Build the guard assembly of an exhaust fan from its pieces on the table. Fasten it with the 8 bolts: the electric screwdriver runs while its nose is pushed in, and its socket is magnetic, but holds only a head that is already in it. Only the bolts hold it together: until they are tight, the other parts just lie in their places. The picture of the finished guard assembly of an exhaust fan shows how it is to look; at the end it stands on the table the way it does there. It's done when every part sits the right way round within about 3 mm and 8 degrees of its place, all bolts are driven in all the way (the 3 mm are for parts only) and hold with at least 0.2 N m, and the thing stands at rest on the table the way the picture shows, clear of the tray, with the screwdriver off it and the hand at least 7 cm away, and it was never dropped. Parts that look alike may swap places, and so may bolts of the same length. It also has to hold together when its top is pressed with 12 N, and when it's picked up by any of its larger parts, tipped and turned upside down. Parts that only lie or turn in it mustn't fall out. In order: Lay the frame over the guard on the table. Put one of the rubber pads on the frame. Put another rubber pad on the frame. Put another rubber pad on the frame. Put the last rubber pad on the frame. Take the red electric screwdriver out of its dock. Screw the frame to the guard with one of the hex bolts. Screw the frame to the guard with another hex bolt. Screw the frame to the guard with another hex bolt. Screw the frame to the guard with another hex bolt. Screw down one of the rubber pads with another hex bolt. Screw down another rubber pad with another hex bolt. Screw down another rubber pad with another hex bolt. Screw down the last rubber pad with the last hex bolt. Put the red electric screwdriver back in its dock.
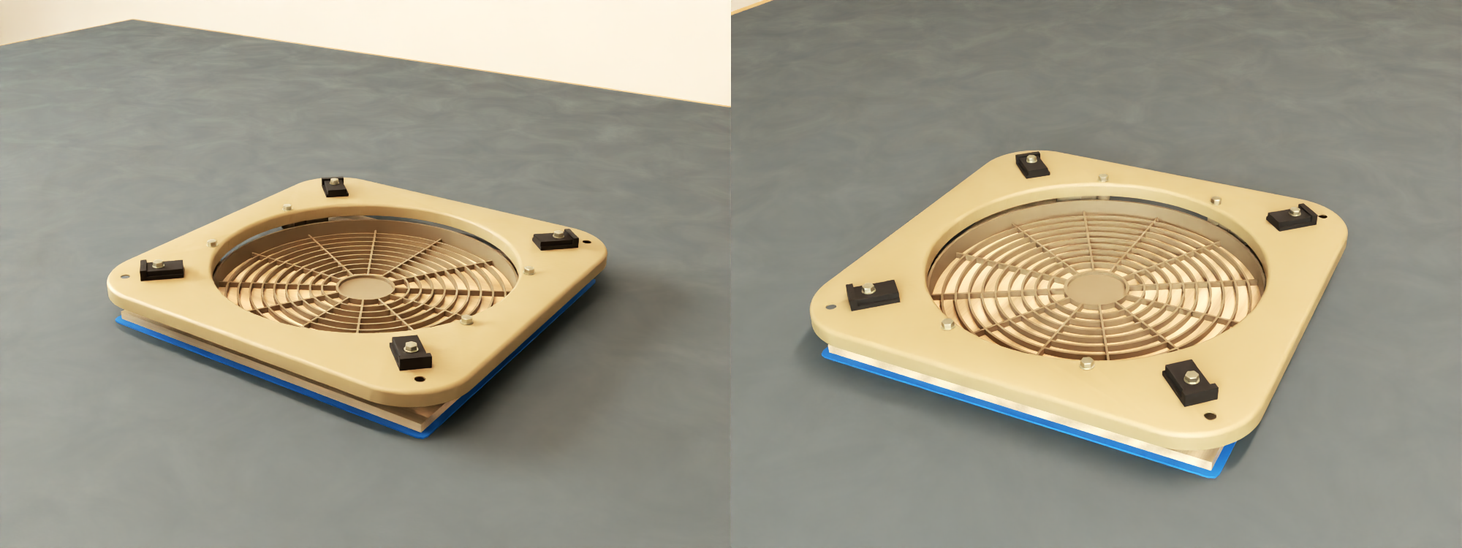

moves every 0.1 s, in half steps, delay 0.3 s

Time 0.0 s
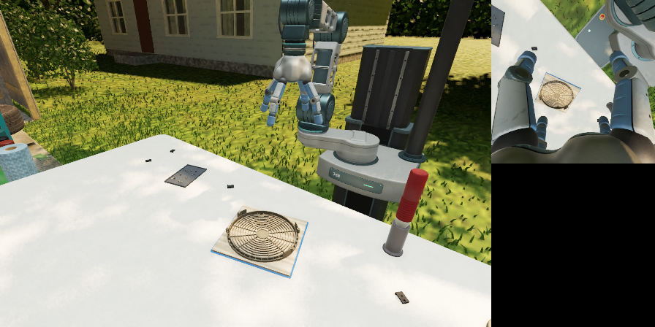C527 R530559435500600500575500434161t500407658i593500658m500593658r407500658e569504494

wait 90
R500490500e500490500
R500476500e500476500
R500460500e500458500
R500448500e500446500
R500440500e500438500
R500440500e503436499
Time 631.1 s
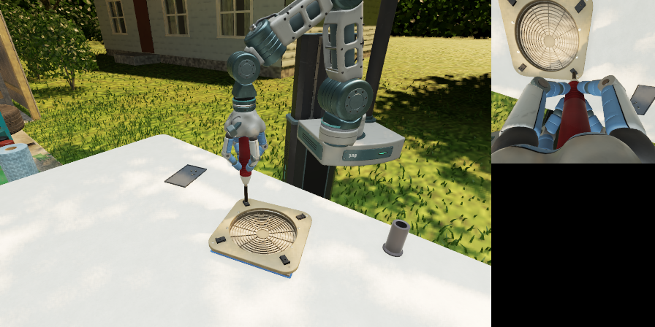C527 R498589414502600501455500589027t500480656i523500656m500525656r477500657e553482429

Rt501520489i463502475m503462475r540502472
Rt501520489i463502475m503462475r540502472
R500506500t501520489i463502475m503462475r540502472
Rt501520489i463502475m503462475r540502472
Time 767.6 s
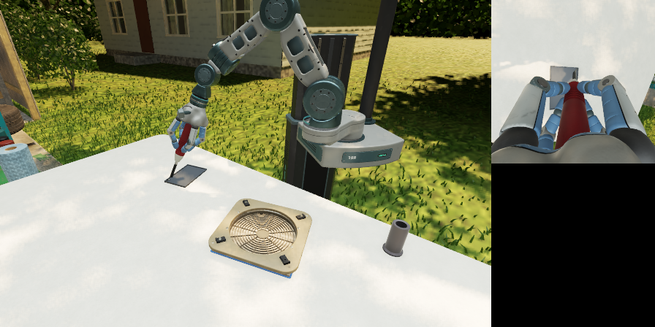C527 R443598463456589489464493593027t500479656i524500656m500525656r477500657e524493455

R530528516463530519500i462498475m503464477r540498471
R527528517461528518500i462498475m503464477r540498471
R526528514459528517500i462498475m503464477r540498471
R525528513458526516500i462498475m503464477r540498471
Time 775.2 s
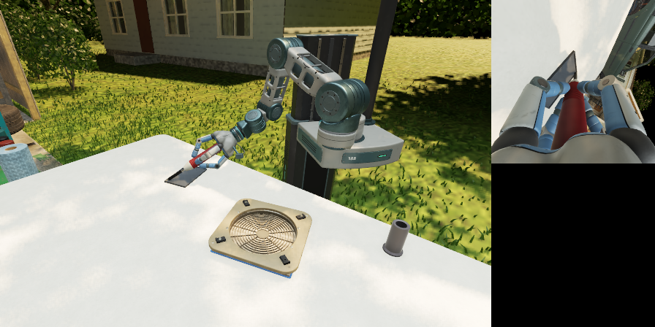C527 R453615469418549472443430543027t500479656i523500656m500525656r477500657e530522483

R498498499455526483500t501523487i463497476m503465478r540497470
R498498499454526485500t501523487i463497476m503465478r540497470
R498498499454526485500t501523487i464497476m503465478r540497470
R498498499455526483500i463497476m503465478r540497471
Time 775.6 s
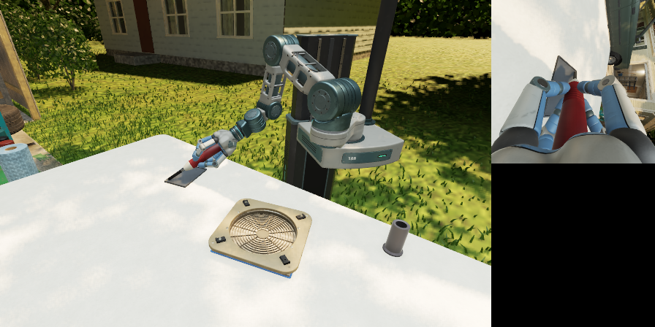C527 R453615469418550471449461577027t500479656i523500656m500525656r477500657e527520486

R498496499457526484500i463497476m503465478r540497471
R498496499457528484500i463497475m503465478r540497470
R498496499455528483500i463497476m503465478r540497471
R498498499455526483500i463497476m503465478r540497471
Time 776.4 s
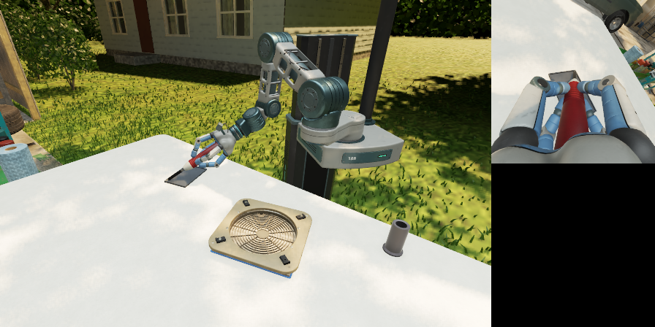C527 R453614469419550470480525595027t500479656i523500656m500525656r477500657e523518491

R498498499458526485500i462497475m503465478r540497471
R498498499473516490500i463497476m503465478r540497471
R498498499490506497500i463497476m503465478r540497471
Ri463497476m503465478r540497471
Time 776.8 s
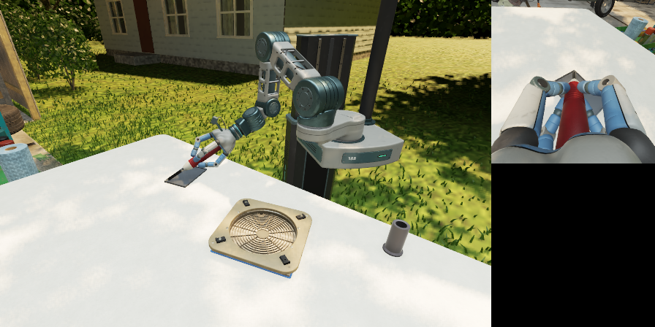C527 R453613469419550470505558581027t500479656i523500656m500525656r477500657e521518495

R500500500i462497475m503465478r540497471
Ri462497475m503465478r540497471
Ri462497475m503465478r540497471
Ri463497475m503465477r540497470
Ri463497475m503465477r540497470
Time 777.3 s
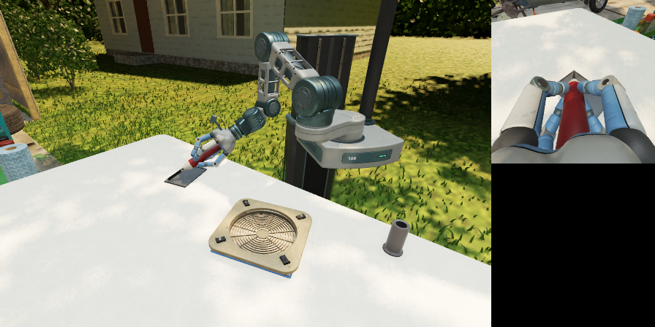C527 R453613469419550470509562578027t500479656i523500656m500525656r477500657e520518496

Ri462497475m503465478r540497471
Ri462497475m503465478r540497471
Ri463497476m503465478r540497471
Ri463497476m503465478r540497471
Ri462497475m503465477r540497470
R502496501501500498500i462497475m503465478r540497471
R508486502502500496500i462497475m503465478r540497471
R508472502505500487500i463497476m503465478r540497471e512442456
R496454495513500471500i462497475m503465478r540497471e511394390
R477440483521500457500i462497475m503465478r540497471
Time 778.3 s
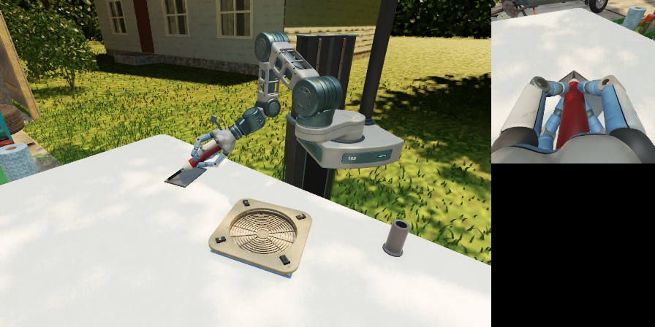C527 R453613469419550470509561579027t500479656i523500656m500525656r477500657e521516495

R459432476526502446500i462497475m503465478r540497471e520392325
R444428477528504438500i462497475m503465478r540497470
R431430477530504435500i463497475m503465478r540497470
R423436475528504435500i463497475m503465477r540497470
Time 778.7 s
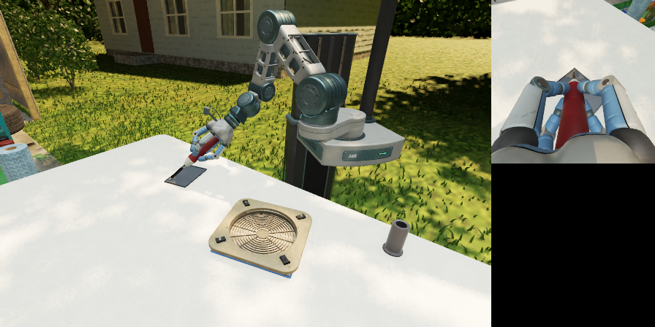C527 R452606468430566474518552583027t500479656i523500656m500525656r477500657e522500477

R423456479521504439500i463497475m503465477r540497470
R430470483516504445500i463497476m503465478r540497471
R446482487510502456500i463497476m503465478r540497471
R460490490506500467500i463497476m503465478r540497471
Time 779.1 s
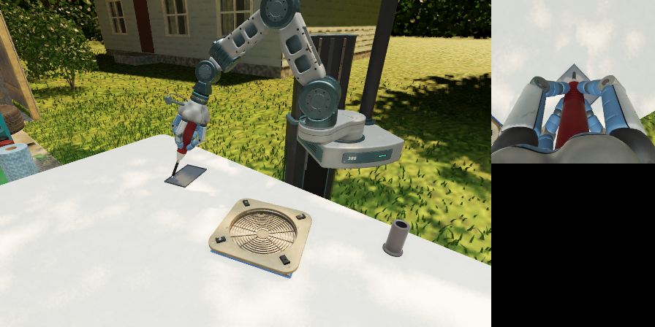C527 R439593463472596492538518590027t500479656i523500656m500525656r477500657e514495454

R478496495504500484500i463497475m503465477r540497470
Ri463497475m503465478r540497471
R501496498500500500500i463497475m503465478r540497471
Ri463497476m503465478r540497471
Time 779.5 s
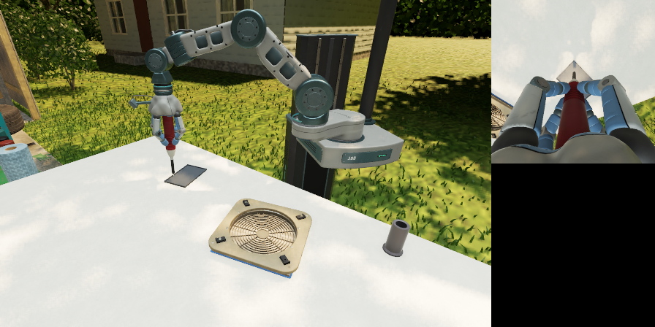C527 R429590461502600499542500591027t500479656i523500656m500525656r478500657e497507455

R499498502i463497475m503465477r540497470
Ri463497475m503465477r540497470
Ri463497475m503465478r540497471
Ri463497475m503465478r540497471
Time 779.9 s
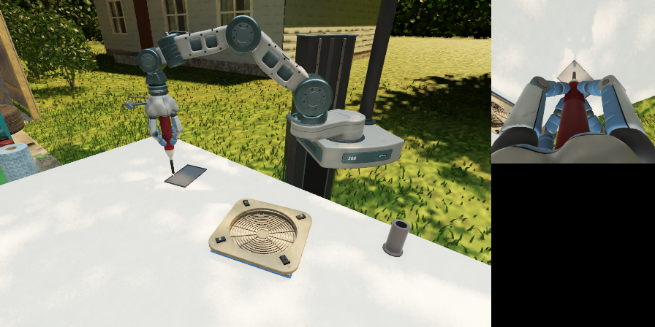C527 R429590460503600499542499591027t500479656i523500656m500525656r477500657e497507455

Ri463497476m503465478r540497471
Ri463497475m503465477r540497470
Ri463497475m503465478r540497470
Ri463497475m503465478r540497470
Ri463497476m503465478r540497471
Ri463497476m503465478r540497471
Ri463497475m503465478r540497470
Ri463497475m503465478r540497470
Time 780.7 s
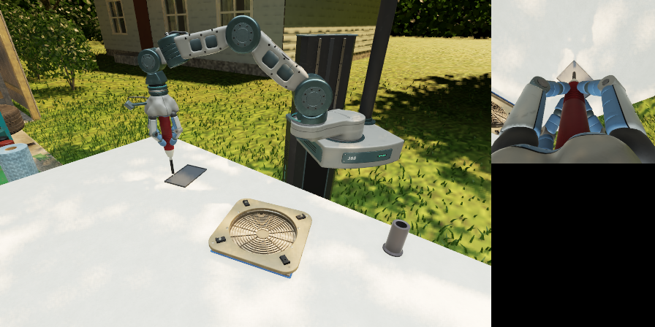C527 R429590460502600499542500591027t500479656i523500656m500525656r477500657e497507455

Ri463497475m503465478r540497470
R507490490i463497476m503465478r540497471
R518482478i463497476m503465478r540497471
R535472460500494500500i463497475m503465478r540497470
R552464444500486500500i463497475m503465478r540497470
R562466434500468500500i463497475m503465478r540497470
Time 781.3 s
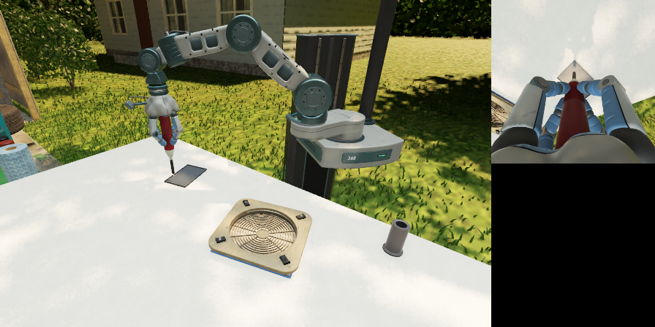C527 R430589459502600499542500591027t500479656i523500656m500525656r477500657e498506454

R566476431499446502500i463497476m503465478r540497471
R566486431499428502500i463497476m503465478r540497471
R565492433498420499500i463497475m503465478r540497470
R563496432498416499500i463497475m503465478r540497470
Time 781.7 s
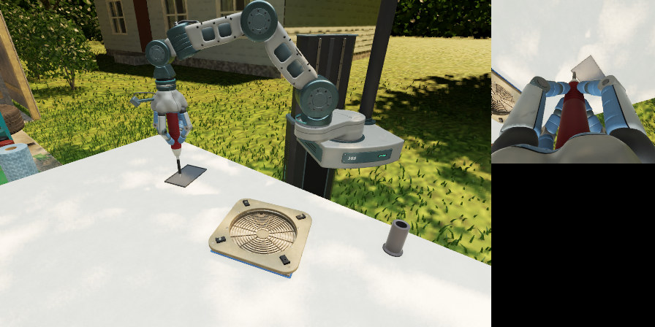C527 R442583446502600499521500598027t500479656i523500656m500525656r478500657e510497446

R561498433498416499500i463497475m503465478r540497470
R559498432499416502500i463497476m503465478r540497471
R562496431499416502500i463497476m503465478r540497471
R559496432500416500500i463496475m503465478r540497470
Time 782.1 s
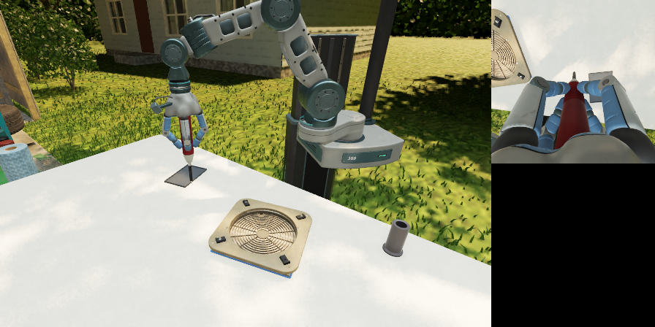C527 R453583434501600499470501595027t500479656i523500656m500525656r478500657e519493441

R554498432500416500500i463496475m503465478r540497470
R552498432500416500500i463496475m503465478r540497470
R554494432500416500500i463496475m503465478r540497470
R558494433500416500500i463496475m503465478r540497470
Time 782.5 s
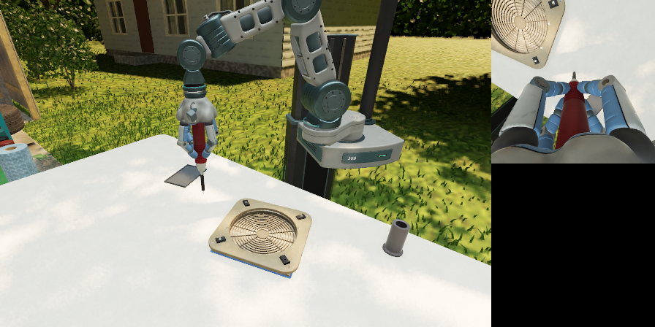C527 R466583419501600499421501561027t500479656i523500656m500525656r478500657e529489435

R560498434498416499500i463496475m503465478r540497470
R559498436498416499500i463496476m503465478r540497471
R557496435499416502500i463496475m503465478r540497471
R555496434499416502500i463496475m503465478r540497470
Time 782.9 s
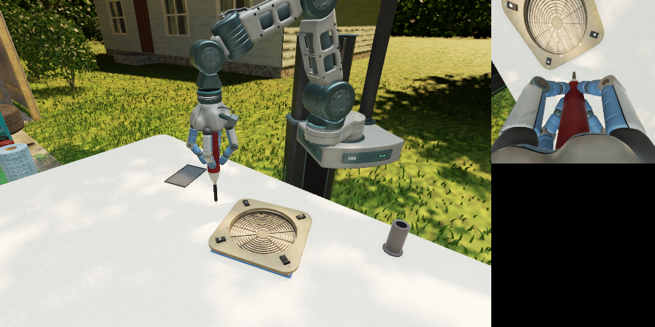C527 R479582404501600499400500496027t500479656i523500656m500525656r478500657e538486430

R556498433500416500500i463496475m503465478r540497470
R554500432500418500500i463496475m503465478r540497470
R555500430499418502500i463496475m503465478r540497471
R555498430499416502500i463496475m503465478r540497471
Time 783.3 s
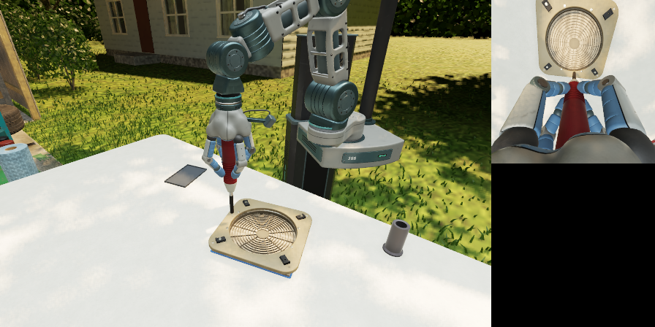C527 R491582390500600499420500440027t500479656i523500656m500525656r478500657e544485427

R553494431501416503500i463496475m503465478r540497470
R552496428502416501500i463496475m503465478r540497470
R553500426500416500500i463496475m503465478r540497470
R552504432500420500500i463496475m503465478r540497471
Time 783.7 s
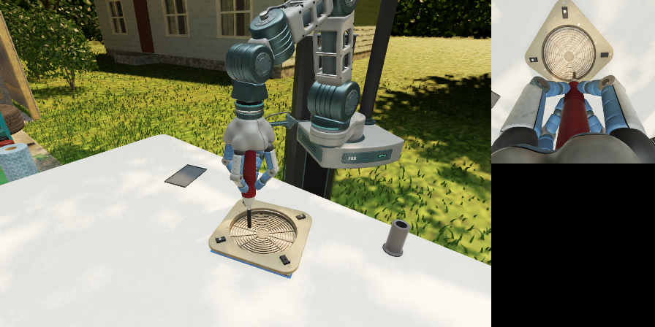C527 R502583375499600500469499405027t500479656i523500656m500525656r478500657e548486422

R547502441499428502500i463496475m503465478r540497471
R538504454499442502500i463496475m503465478r540497470
R527512467500458500500i463496475m503465478r540497470
R513512480500476500500i463496475m503465478r540497470
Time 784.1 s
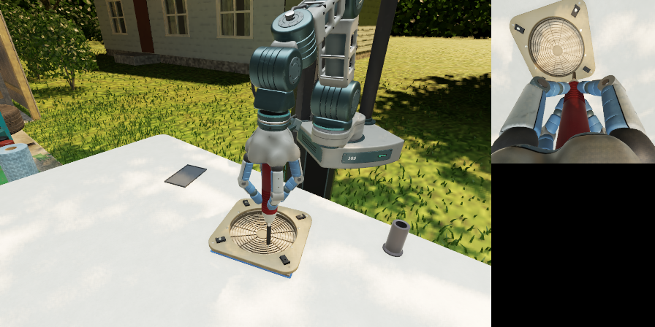C527 R513583361499600500526500403027t500479656i523500656m500525656r478500657e549487416

R505504491i463496475m503465478r540497471
R503498499i463496475m503465478r540497471
Ri463496475m503465478r540497470
Ri463496475m503465478r540497470
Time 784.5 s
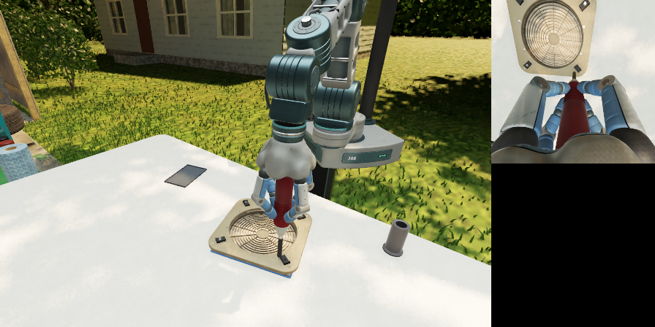C527 R516586356499600500545500411027t500479656i523500656m500525656r478500657e549488412

Ri463496475m503465478r540497470
Ri463496475m503465478r540497471
Ri463496475m503465478r540497471
Ri463496475m503465478r540497470
Ri463496475m503465478r540497470
Ri463496475m503465478r540497470
Ri463496475m503465478r540497470
Ri463496475m503465478r540497471
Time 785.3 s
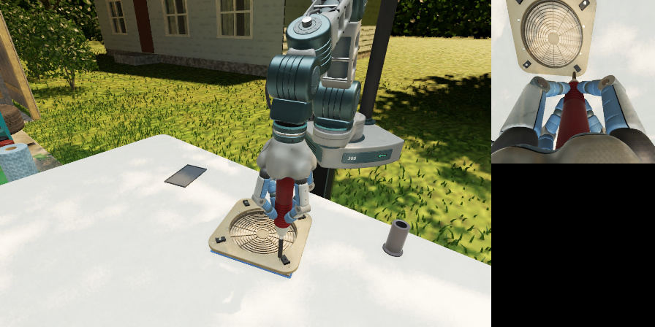C527 R516586356499600500545500410027t500479656i523500656m500525656r478500657e550488412

Ri463496475m503465478r540497471
Ri463496475m503465478r540497470
R502498501i463496475m503465478r540497470
R507496504i463496475m503465478r540497470
R515496506i463496475m503465478r540497470
R520496506i463496475m503465478r540497470
R518498505i463496475m503465478r540497470
Ri463496475m503465478r540497471
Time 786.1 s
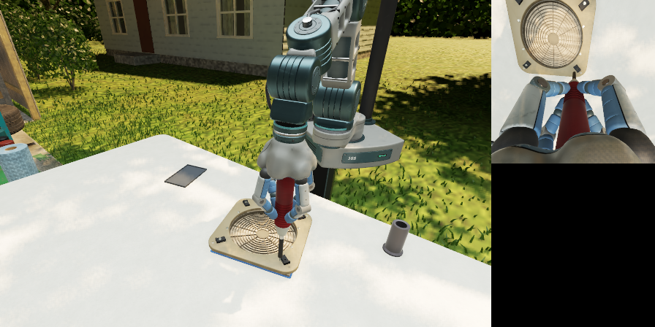C527 R517586357499600500544500410027t500479656i523500656m500525656r478500657e550488413

Ri463496475m503465478r540497471
Ri463496475m503465478r540497470
Ri463496475m503465478r540497470
Ri463496475m503465478r540497470
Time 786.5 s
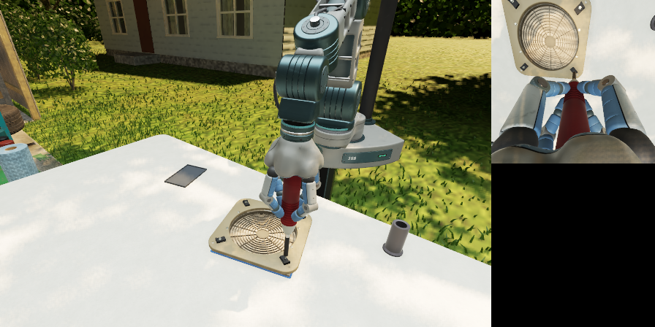C527 R520586358499600500545500411027t500479656i523500656m500525656r478500657e552487414

Ri463496475m503465478r540497470
Ri463496475m503465478r540497470
Ri463496475m503465478r540497470
Ri463496475m503465478r540496470
Ri463496475m503465478r540496470
Ri463496475m503465478r540496471
Ri463496475m503465478r540496471
Ri463496475m503465478r540496470
Ri463496475m503465478r540496470
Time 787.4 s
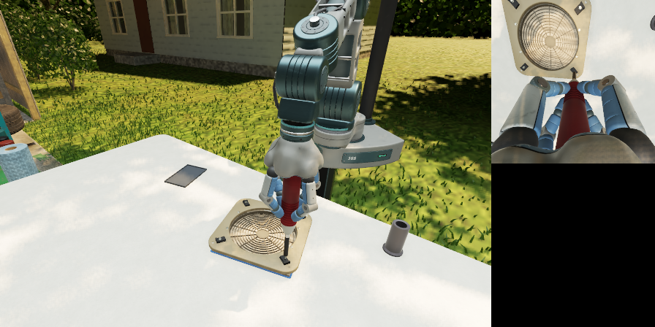C527 R520586358499600500545500410027t500479656i523500656m500525656r478500657e552487414

Ri463496475m503465478r540496470
R499500502i463496475m503465478r540496470
Ri463496475m503465478r540496470
R499502502i463496475m503465478r540496470
R500502500i463496475m503465478r540496470
R500504500i463496475m503465478r540496470
R500498500i463496475m503465478r540496471
